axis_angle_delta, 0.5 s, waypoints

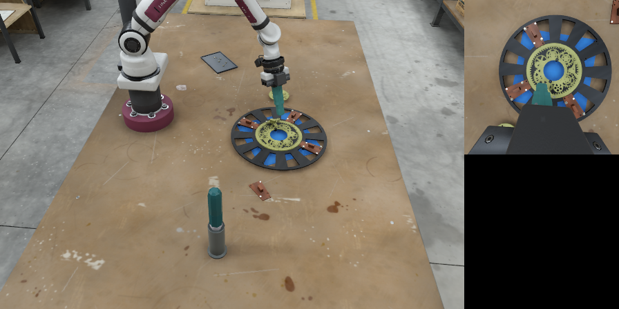R 446 -10 827, 22 -24 -94, -85 -52 -7, 0. Camera 385 -996 1563, -7 72 -69, 100 10 0

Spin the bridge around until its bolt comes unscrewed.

position: -0.1 1.8 -1.6; rotation: 0.72 0.63 -0.30 20.3
